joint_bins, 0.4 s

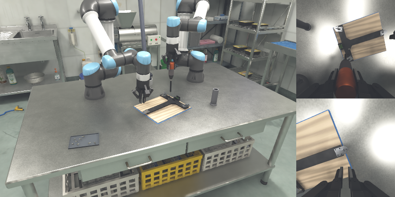R joints 17 3 126 122 88 -161, 399 -170 93, -12 0 -99, -4 -100 1, 12. L joints 38 -10 114 105 91 38, 303 65 246, 1 1 -100, 0 -100 -1, 35. Camera 1451 -522 700, -82 31 -48, 35 94 0

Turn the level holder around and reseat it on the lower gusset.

83 129 129 121 125 109 34 135 136 133 141 128 135 1
